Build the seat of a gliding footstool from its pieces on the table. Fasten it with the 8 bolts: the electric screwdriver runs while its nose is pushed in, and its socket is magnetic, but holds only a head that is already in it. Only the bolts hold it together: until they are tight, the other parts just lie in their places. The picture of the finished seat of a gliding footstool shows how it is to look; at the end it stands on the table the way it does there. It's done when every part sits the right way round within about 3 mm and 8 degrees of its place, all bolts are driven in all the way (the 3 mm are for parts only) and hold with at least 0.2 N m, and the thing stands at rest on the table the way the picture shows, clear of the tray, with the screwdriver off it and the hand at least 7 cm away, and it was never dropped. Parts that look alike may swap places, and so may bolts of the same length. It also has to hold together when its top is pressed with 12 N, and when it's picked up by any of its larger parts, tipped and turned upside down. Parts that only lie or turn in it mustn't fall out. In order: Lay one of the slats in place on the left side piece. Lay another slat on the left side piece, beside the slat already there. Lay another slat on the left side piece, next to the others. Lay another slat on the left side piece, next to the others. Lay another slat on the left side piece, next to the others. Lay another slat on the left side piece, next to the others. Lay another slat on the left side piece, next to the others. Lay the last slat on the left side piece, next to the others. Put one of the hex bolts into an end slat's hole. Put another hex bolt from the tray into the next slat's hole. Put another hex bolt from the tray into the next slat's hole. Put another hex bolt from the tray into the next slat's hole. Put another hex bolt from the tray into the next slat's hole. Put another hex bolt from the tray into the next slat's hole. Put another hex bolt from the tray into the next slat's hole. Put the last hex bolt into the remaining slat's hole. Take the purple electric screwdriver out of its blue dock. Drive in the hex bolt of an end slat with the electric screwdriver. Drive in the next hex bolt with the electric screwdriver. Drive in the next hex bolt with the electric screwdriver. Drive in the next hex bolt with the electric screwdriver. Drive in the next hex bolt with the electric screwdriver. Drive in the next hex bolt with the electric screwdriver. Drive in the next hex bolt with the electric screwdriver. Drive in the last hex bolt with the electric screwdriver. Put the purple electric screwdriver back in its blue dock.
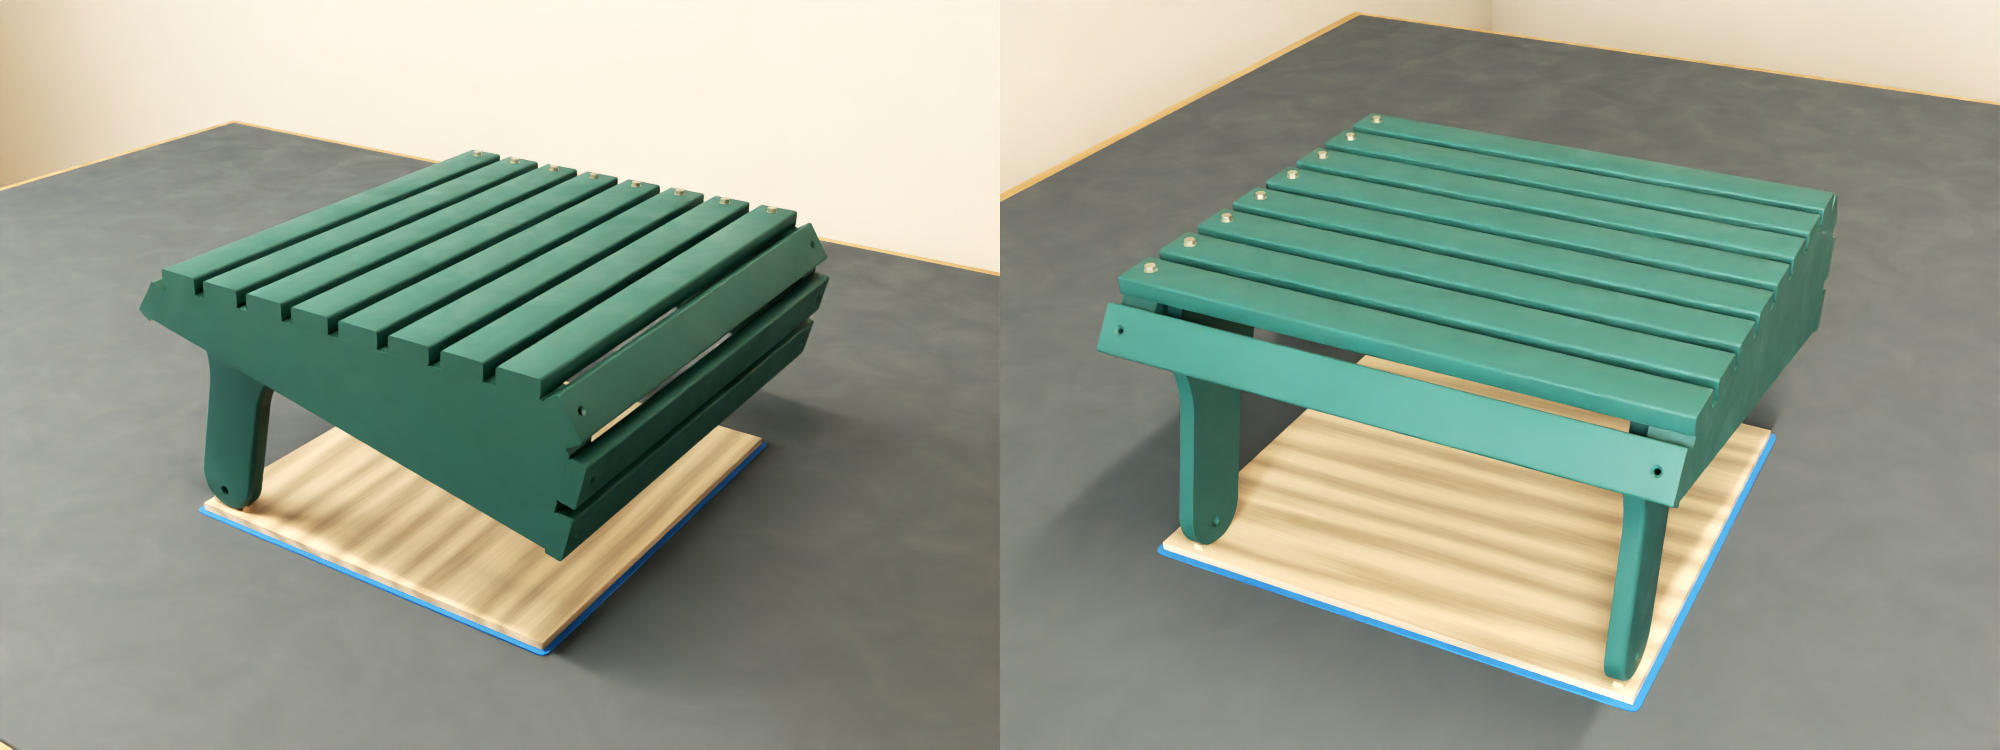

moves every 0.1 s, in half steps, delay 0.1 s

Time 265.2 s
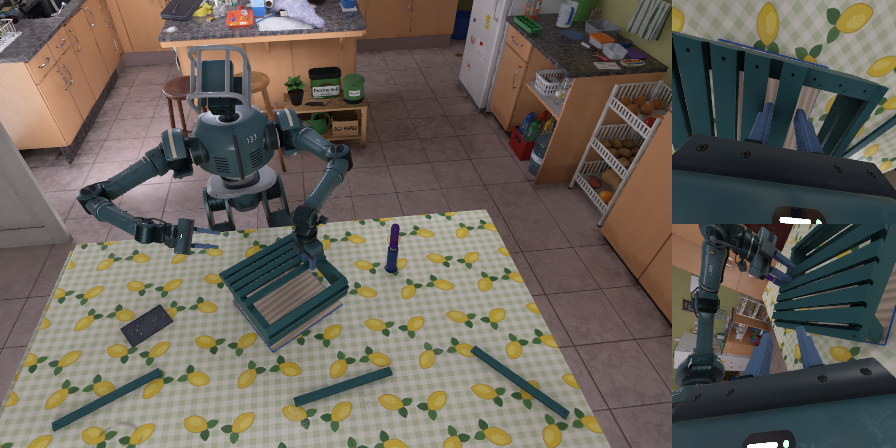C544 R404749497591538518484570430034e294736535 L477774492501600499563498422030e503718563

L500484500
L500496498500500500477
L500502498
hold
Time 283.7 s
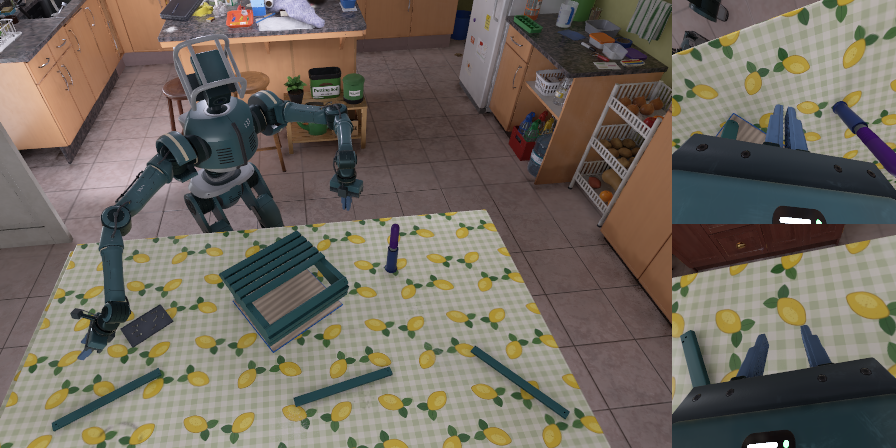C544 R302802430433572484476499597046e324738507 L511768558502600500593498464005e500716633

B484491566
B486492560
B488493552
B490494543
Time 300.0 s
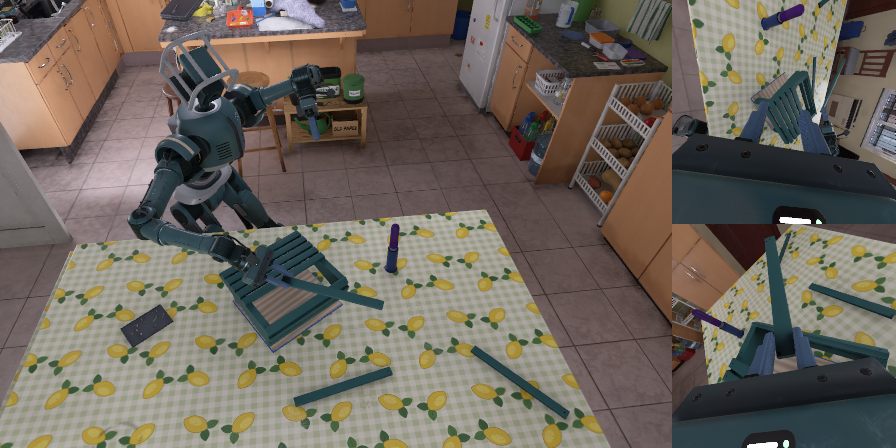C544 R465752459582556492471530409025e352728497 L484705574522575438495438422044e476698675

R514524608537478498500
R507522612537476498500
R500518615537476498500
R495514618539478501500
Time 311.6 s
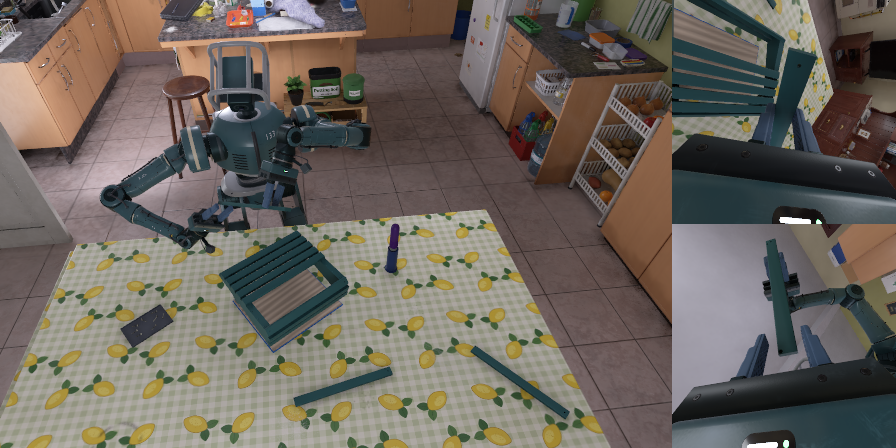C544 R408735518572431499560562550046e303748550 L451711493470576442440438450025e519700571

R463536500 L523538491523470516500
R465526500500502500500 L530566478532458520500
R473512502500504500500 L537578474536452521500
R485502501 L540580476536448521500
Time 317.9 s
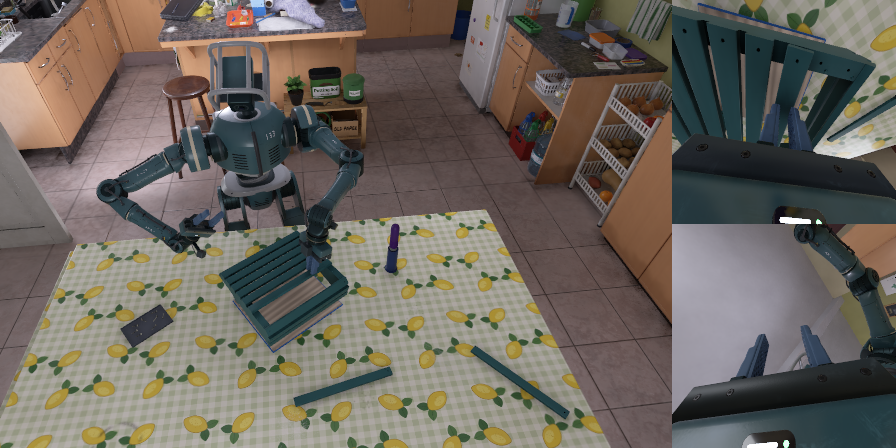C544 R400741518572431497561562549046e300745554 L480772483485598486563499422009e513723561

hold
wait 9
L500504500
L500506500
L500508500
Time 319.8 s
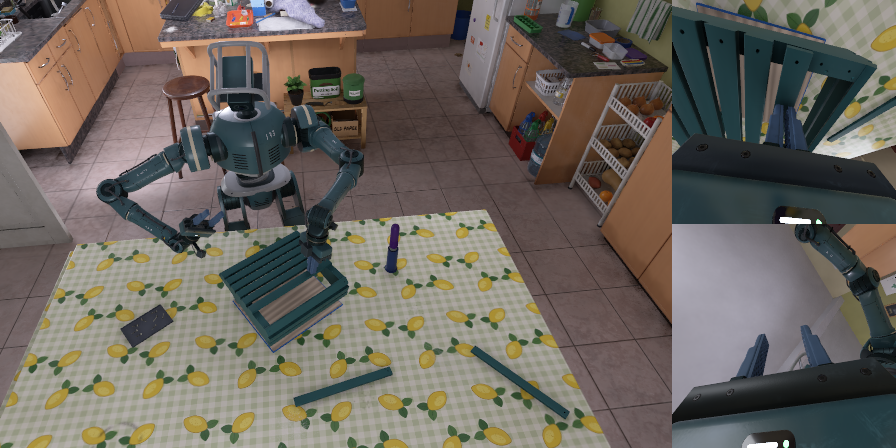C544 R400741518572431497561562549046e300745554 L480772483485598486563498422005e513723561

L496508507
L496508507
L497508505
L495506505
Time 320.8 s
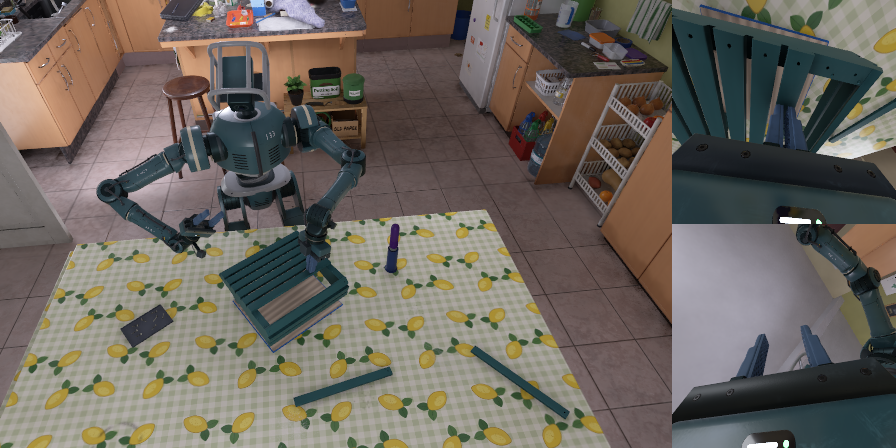C544 R400741518572431497561562549046e300745554 L479773484485598485563498422005e515723562

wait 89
L495506505
L494506507
L492506506
L494506507
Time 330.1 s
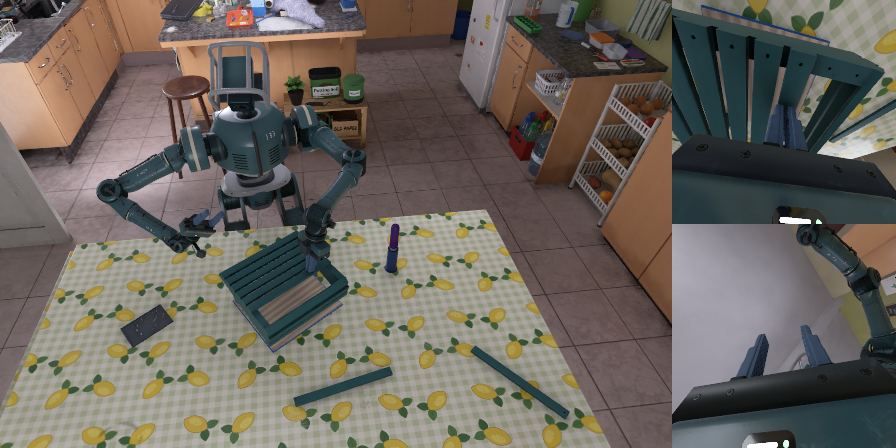C544 R400741518572431497561562549046e300745554 L478773485485598485563498422004e515723562

L497506503
L500506498
L503506497
L505502495
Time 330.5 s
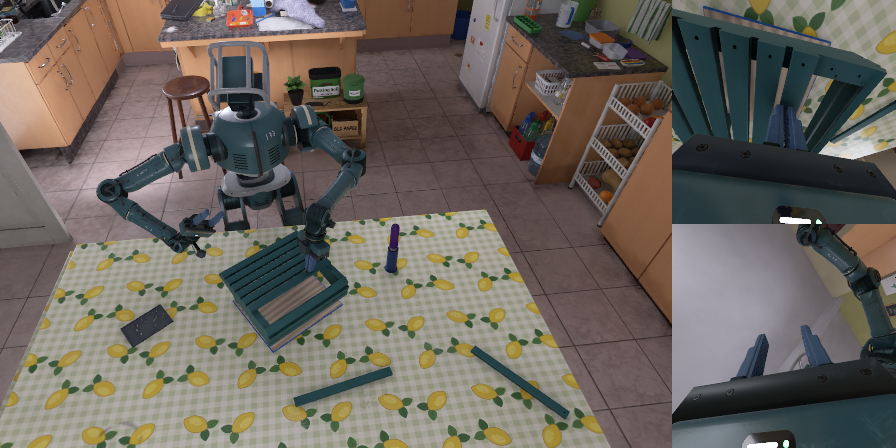C544 R400741518572431497561562549046e300745554 L478773485485598486563499422004e515723562

L507486497
L512468503500500500540
L528464519497498497540
L552474534495498495540
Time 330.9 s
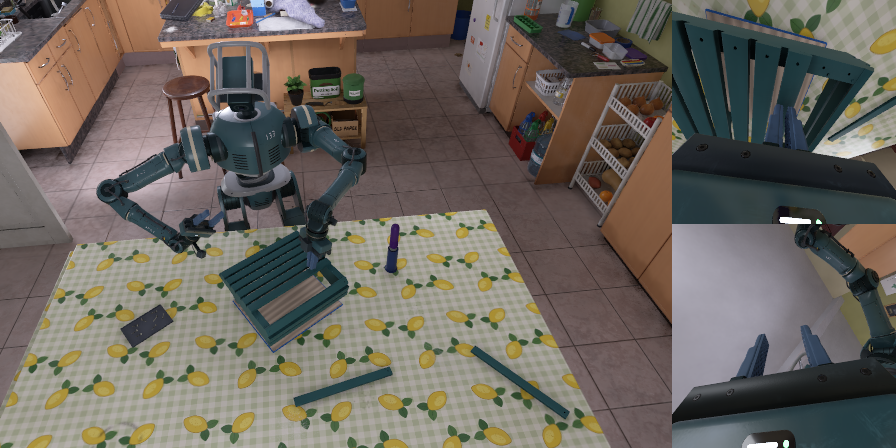C544 R400741518572431497561562549046e300745554 L480769486485598486563498422010e515722563

L574480544494498492532
L585484548494498490500
L591484552494500488500
L593482550497500487500
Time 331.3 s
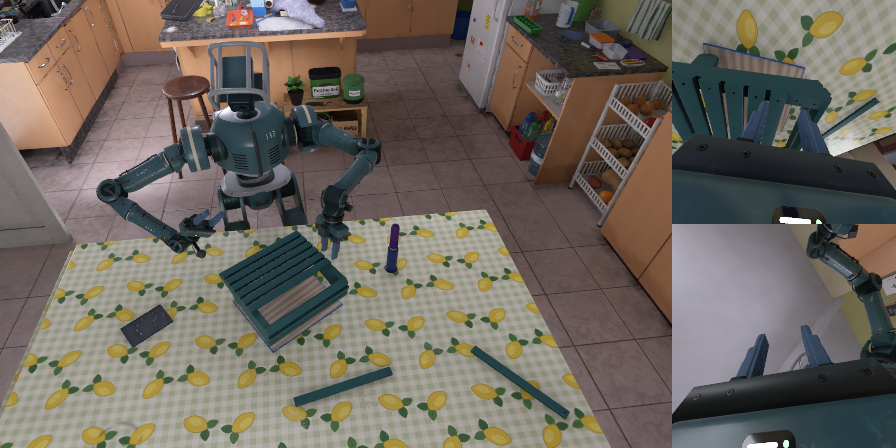C544 R400741518572431497561562549046e300745554 L497764496492598481564490424046e528719573

L591482550497498485500
L586482553497498485500
L590480556499500485500
L593480558502500484500
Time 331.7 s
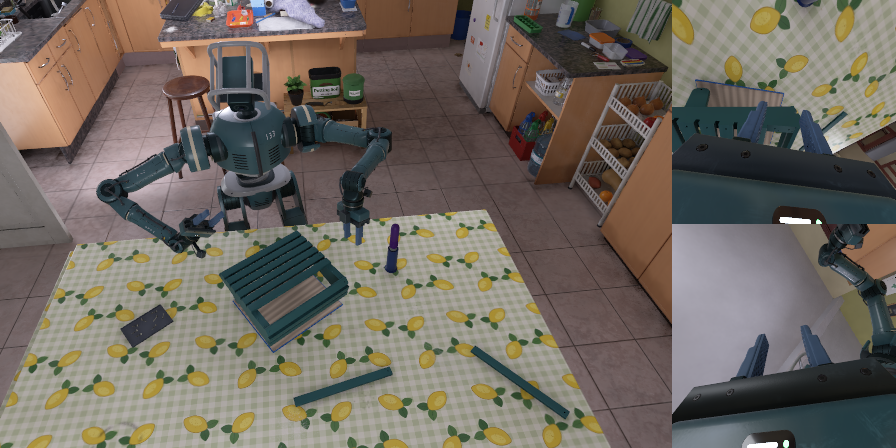C544 R400741518572431497561562549046e299745554 L516760507502597478563481424046e539717587

L594480556502500482500
L594482555502500482500
L594484555504500482500
L594488556506500481500
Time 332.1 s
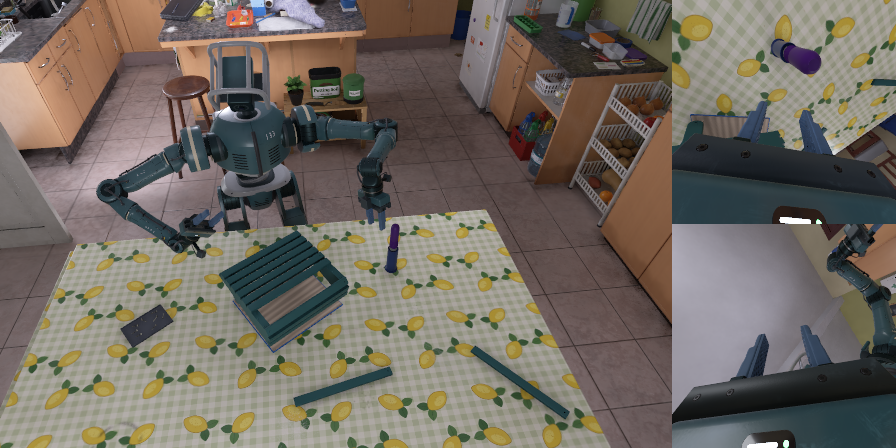C544 R400741518572431497561562549046e300745554 L537756519515597479560474424046e546717601

L592496556507500479500
L590508556507500479500
L590522556508502481500
L590536556510502482500
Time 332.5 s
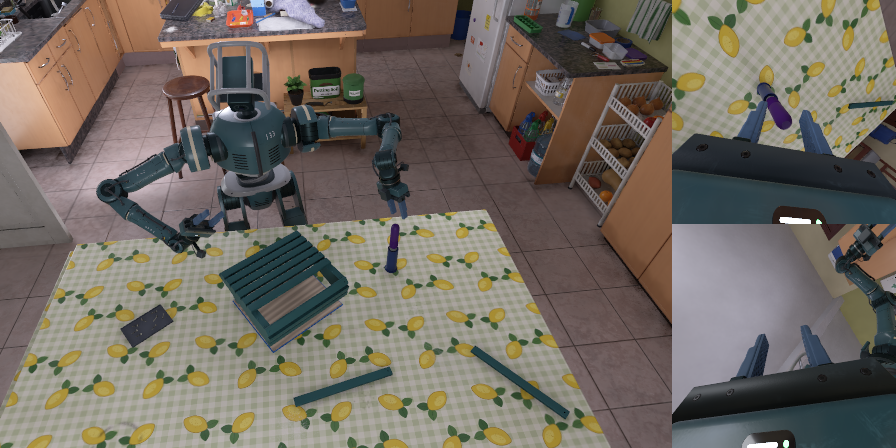C544 R400741518572431497561562549046e300745554 L557756532529594483555469422046e549718613

L588546555511502480500
L584550552511502480500
L581550549511502480500e504510536
L579550549513502480500
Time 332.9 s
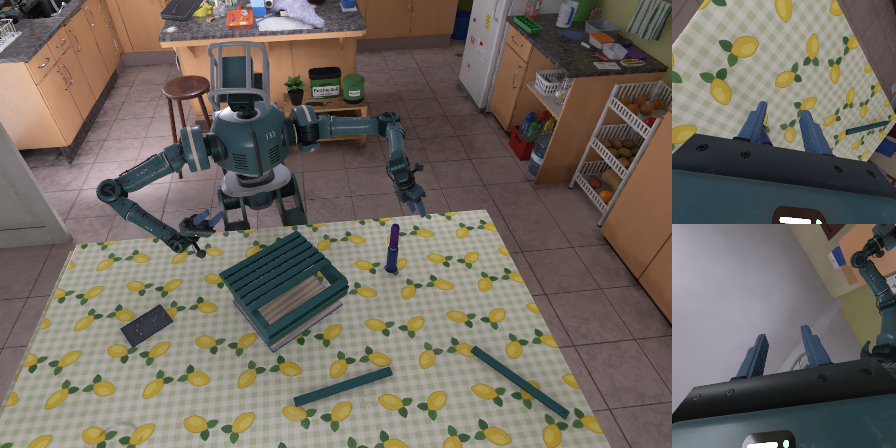C544 R400741518572431497561562549046e300745554 L576766543542590490549468419046e551722623

L577550549515504481500
L579548549517504481500
L581542549517504481500
L581544551517504481500
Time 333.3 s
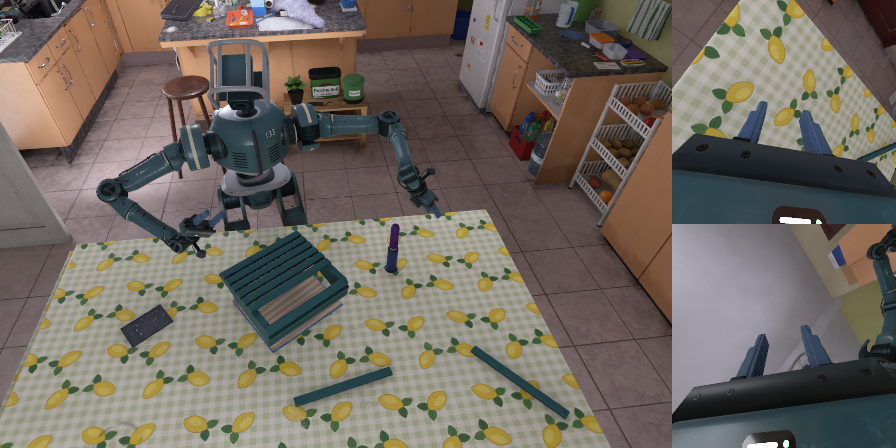C544 R400741518572431497561562549046e300744553 L594776554555584499542471414046e551725628

L580546553517504481500
L580548553519504482500
L580548553521504482500
L579546551521504482500
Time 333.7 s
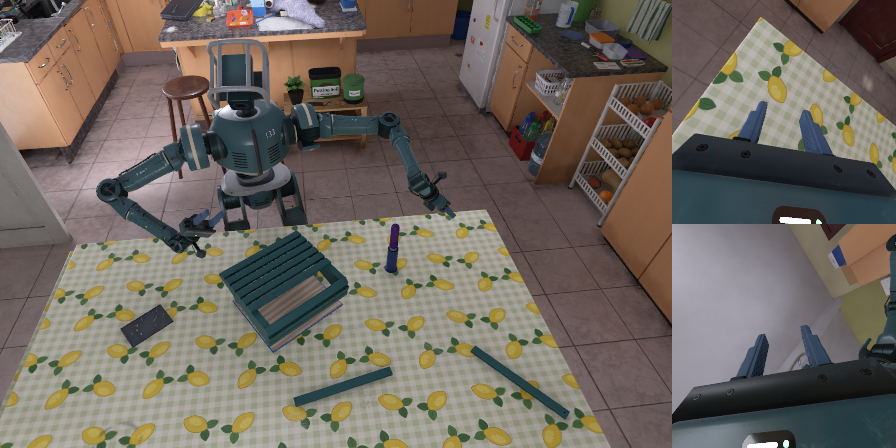C544 R400741518572431497561562549046e300744553 L612787566566575508536478409046e551727630

L577544549522504483500
L576542546522506485500
L573542548522506485500e499516467
Re498506501 L568540544522504485500
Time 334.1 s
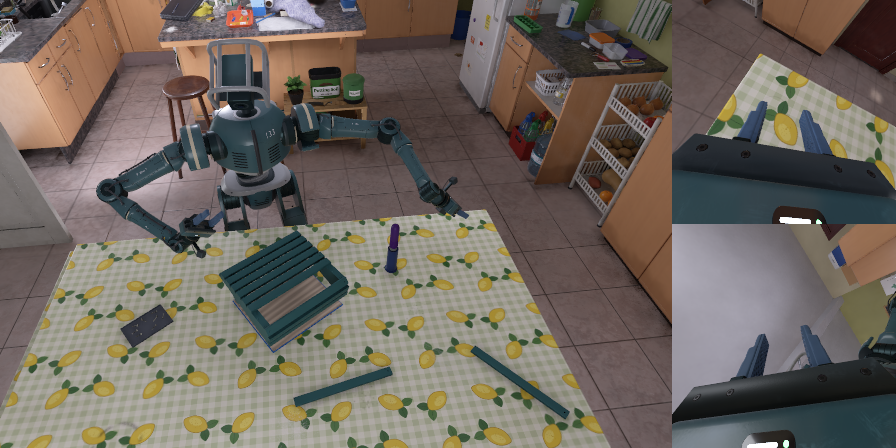C544 R400741518572431497561562549046e300744553 L629796577575564517531490405046e551731627

L552530533517502488500e498522465
L534520520512502493500
L517504508
L503504503
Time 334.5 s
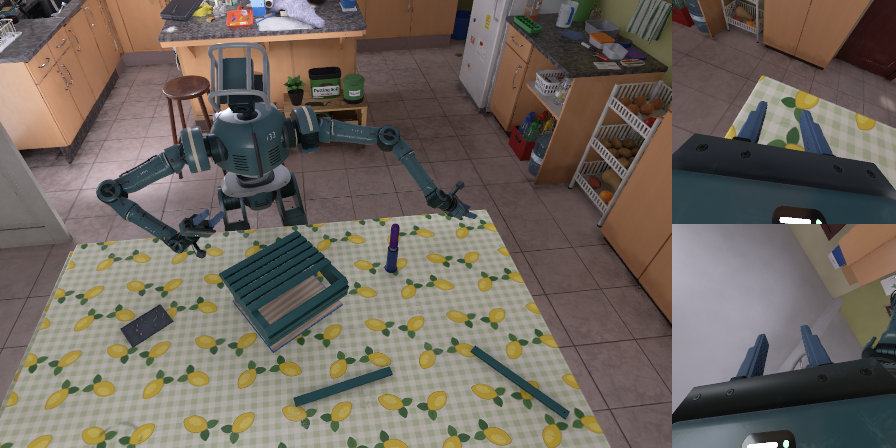C544 R400741518572431497561562549046e299745554 L639802583580556523528499404046e551736620

hold
hold
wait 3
B499501498
B498504494
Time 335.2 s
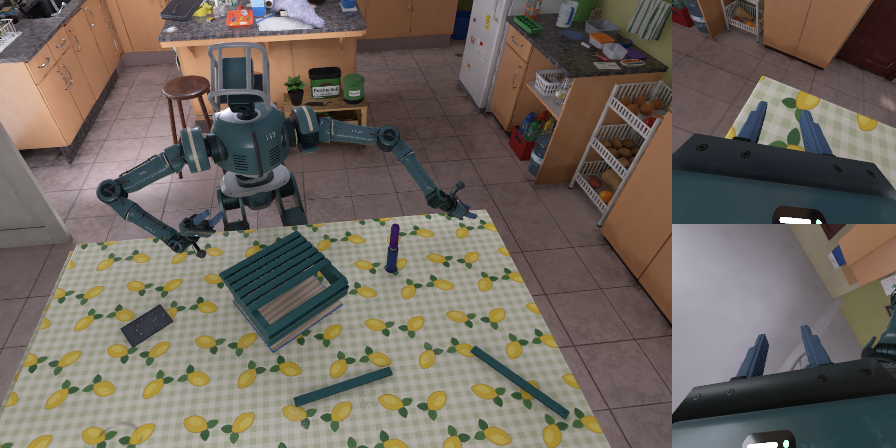C544 R400741518572431497561562549046e299745554 L639803583580556523528499404046e551736619

B497508490
B496511486
B494513482
B493516479
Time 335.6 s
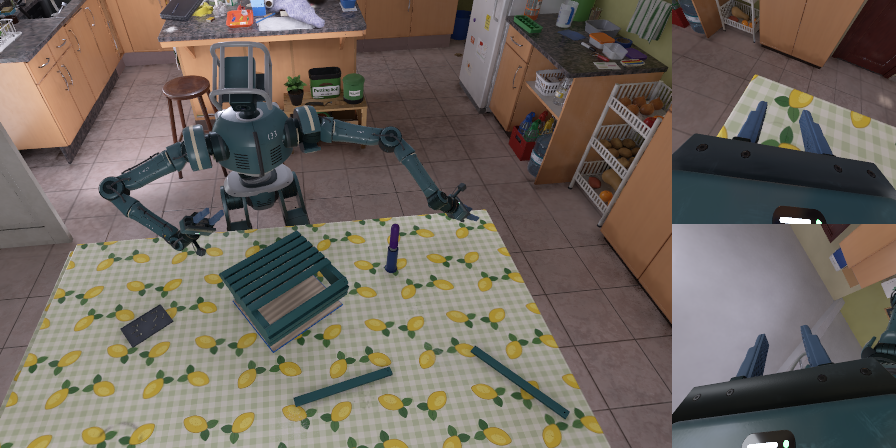C544 R399741521572431495563562547046e300745559 L640803579580556521526499403046e553736618

B492519475
B491521471
B490524468
B489526465
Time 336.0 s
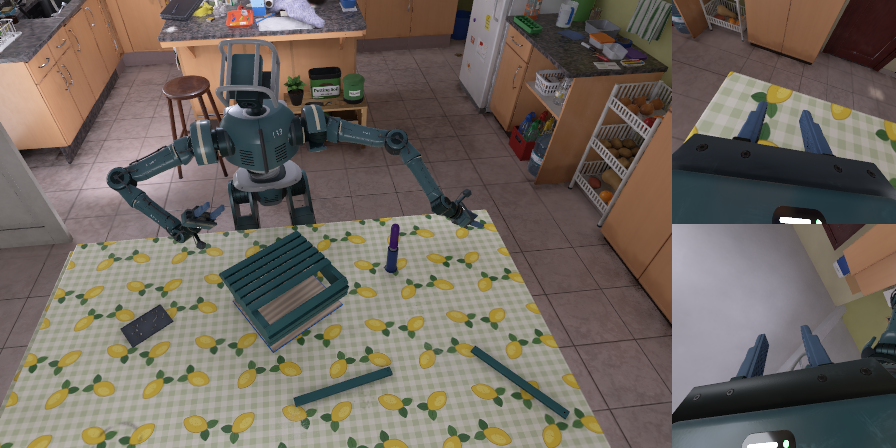C544 R398741528572431490566562542046e302745574 L643803568582556515518499402046e559736613

B488529461
B487531458
B486532456
B486534455
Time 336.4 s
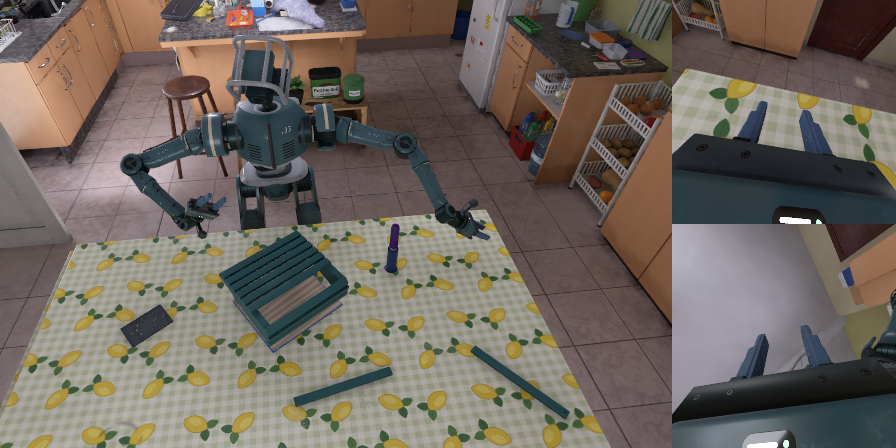C544 R398741539570431482571562534046e308745596 L646803550583556505507499400046e567736605

B486536453
B485537450
B484538449
B484539448
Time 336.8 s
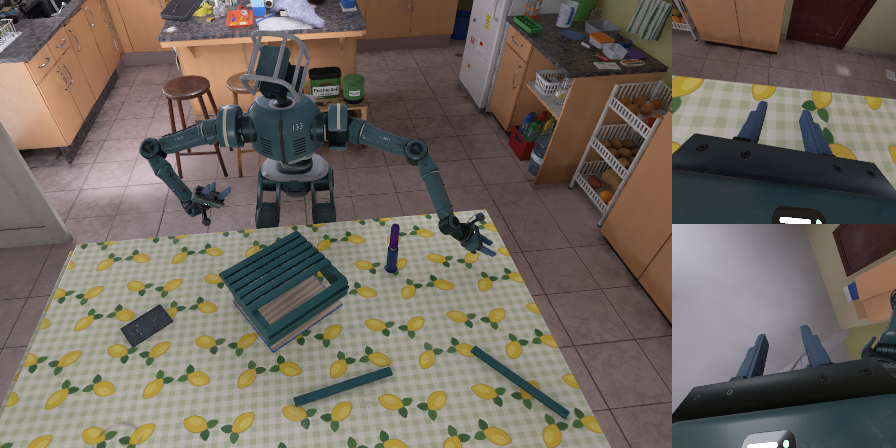C544 R399741554567431472575562524046e318745623 L646803528583556493492499400046e576736594

B484540447
B484540446
B484540447
B484540447
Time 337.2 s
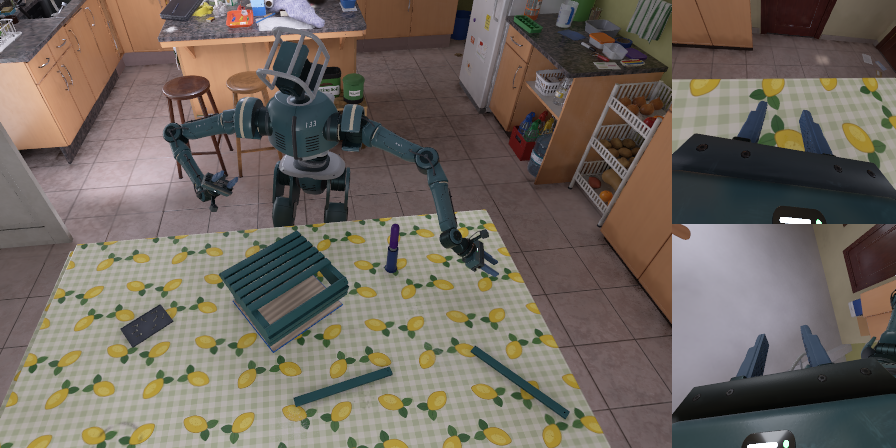C544 R403741569561431461578562511046e334745651 L643803504580556480476499403046e584736580

B485539447
B485539447
B485538449
B485537450
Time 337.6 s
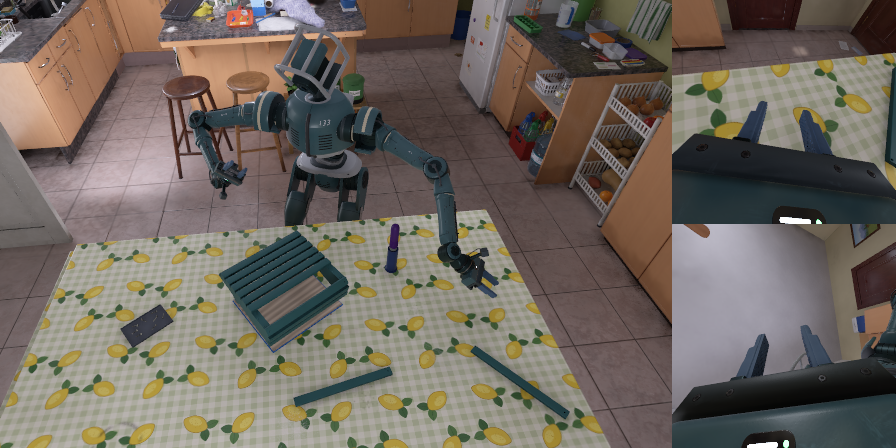C544 R409741583554431452578562498046e355745675 L635803481576556467461499408046e590736565

B485536452
B485535454
B486533456
B488531458
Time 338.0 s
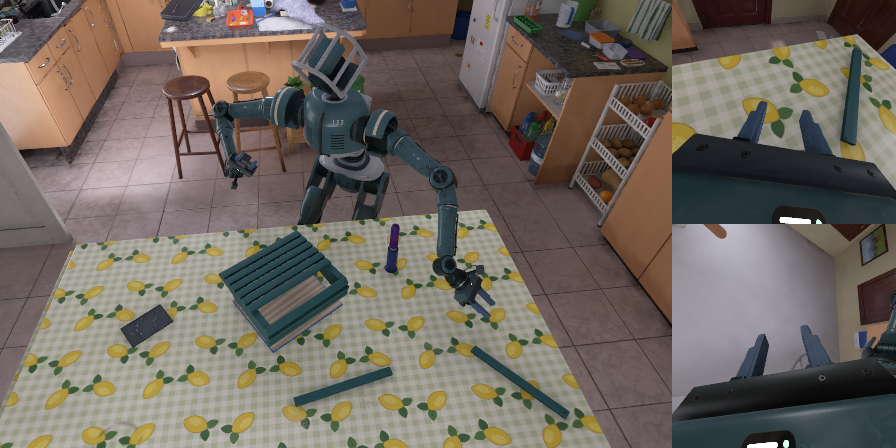C544 R417741596546431444577562487046e377745694 L625803461570556456447499415046e593736551

B488529461
B489526464
B490524467
B491522471
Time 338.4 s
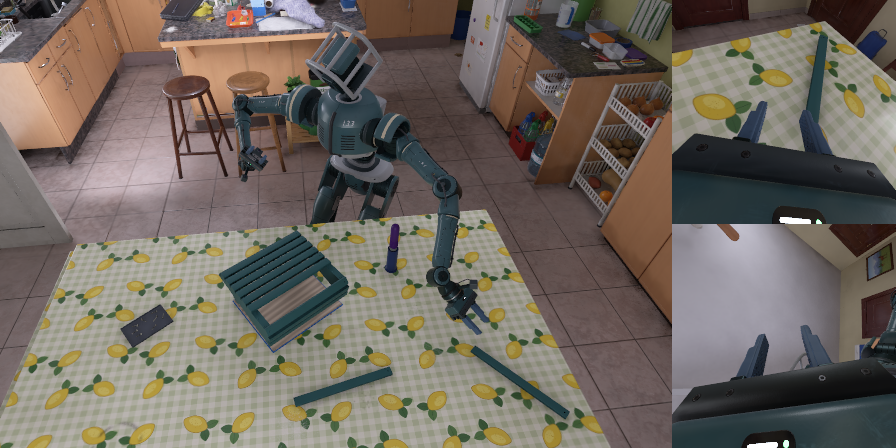C544 R425741605539431439575562478046e397745708 L615803445564556448438499422046e594736539

B491519474
B493516478
B494514482
B495511485
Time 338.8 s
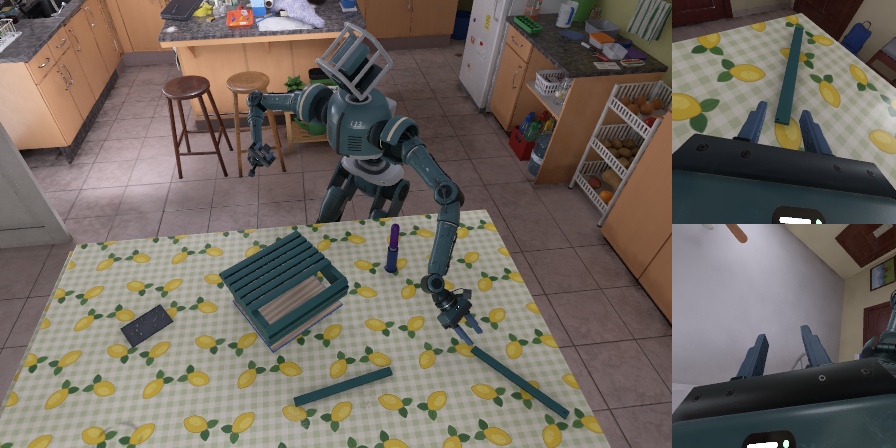C544 R431741610534431436573562471046e411745715 L607803436560556443431499427046e594736531

B496508489
B498504494
hold
hold
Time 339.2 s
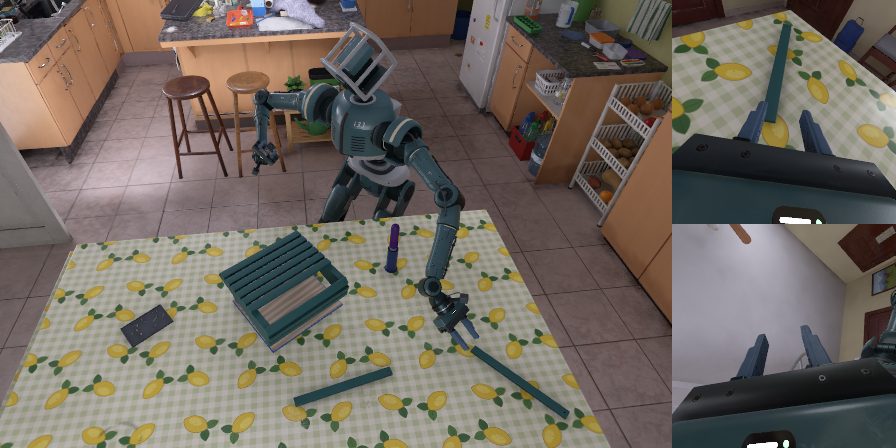C544 R433741612532431435572562469046e417745718 L604803432558556441429499430046e593736527

hold
hold
hold
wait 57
L509506498500500500503
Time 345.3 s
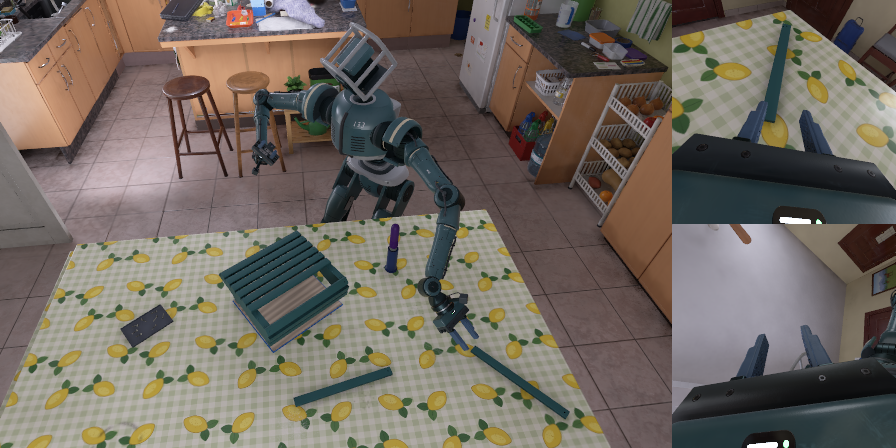C544 R433741612532431435572562469046e417745718 L603803432558556441429499430046e593736527

L524514495
L535522492500498500495
L539530491
L532532493
